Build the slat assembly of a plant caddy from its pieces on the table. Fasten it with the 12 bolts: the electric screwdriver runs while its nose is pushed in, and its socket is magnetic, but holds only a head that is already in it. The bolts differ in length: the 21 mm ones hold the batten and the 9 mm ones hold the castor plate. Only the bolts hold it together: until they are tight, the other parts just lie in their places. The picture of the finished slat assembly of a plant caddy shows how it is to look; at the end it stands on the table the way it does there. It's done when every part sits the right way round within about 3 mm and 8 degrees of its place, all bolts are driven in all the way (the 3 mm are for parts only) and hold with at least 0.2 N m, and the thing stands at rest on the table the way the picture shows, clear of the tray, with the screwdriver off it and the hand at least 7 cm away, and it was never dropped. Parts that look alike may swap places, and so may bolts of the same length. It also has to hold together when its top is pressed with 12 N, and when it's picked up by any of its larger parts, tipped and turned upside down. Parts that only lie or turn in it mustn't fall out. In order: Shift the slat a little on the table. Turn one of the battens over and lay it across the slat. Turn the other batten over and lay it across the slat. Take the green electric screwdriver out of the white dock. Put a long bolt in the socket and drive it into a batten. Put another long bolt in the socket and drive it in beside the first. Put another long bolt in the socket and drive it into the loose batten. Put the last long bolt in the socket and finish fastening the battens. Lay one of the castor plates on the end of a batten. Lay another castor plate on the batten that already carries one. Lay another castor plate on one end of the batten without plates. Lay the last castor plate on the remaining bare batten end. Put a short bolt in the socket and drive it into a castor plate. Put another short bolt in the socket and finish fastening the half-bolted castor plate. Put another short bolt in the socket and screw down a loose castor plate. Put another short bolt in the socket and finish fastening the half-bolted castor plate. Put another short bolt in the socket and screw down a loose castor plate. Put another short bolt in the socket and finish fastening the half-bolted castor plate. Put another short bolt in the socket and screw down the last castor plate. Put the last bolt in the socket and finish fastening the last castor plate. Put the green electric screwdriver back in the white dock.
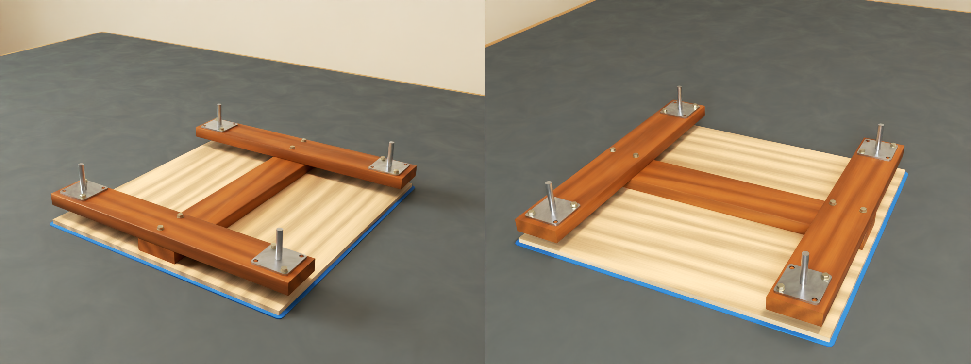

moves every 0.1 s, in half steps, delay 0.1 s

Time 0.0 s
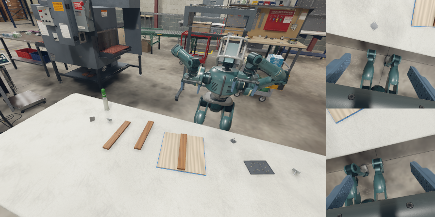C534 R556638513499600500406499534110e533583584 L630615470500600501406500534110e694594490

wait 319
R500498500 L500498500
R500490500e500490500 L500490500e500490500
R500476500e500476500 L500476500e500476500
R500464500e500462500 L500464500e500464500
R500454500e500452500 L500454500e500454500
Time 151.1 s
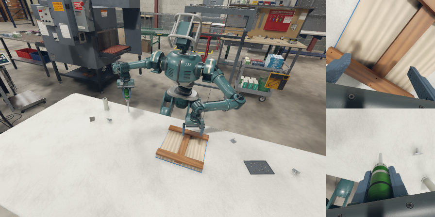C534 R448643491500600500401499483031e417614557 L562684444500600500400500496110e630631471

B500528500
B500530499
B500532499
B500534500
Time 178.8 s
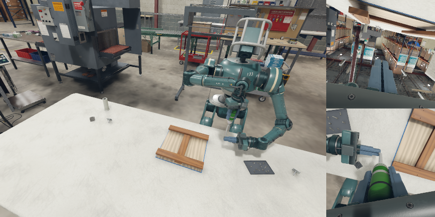C534 R606637432499600499401499483031e547596476 L605677433404510526474500404002e718669463

hold
hold
R500498500
hold
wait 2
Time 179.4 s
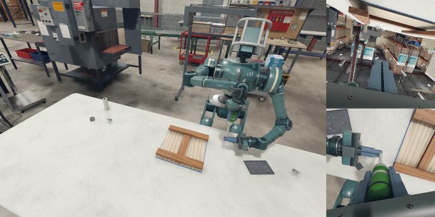C534 R607639431499600499401499483031e547597476 L605677433404510526474500404002e718669463

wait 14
R500500502
R497504506
R497506508
R497506506
R498506504
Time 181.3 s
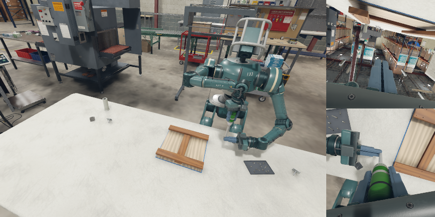C534 R606640433499600499401499483031e546597477 L605677433404510526474500404002e718669463

R500506504
R500504502
hold
hold
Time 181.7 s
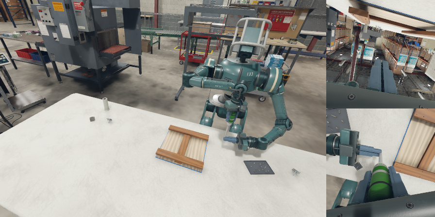C534 R606641433500600499401499483031e545598477 L605677433404510526474500404002e718669463

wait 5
R500500500500516500500e500492502
R500500500500536500500
R502498500500544500500
R502498500500546502500
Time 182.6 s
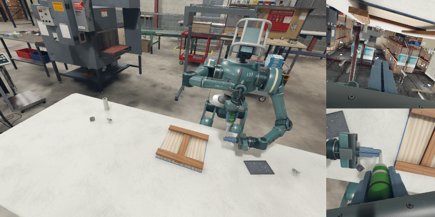C534 R606641433499600499400499501031e545597477 L605677433404510526474500404002e718669463

R502498500500546500500
R500498500500546500500
R500498500500546500500 L500500500
R500498500500546500500
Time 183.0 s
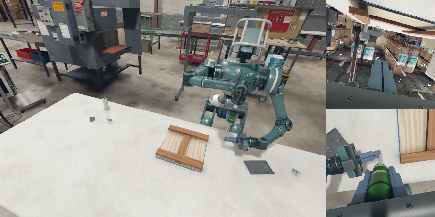C534 R606641433499600499408499540031e546597477 L605677433404510526473500404002e718669463

R500498500500546500500
R500498500500548500500e500490500
R500500500500546500500
R500502500500544500500
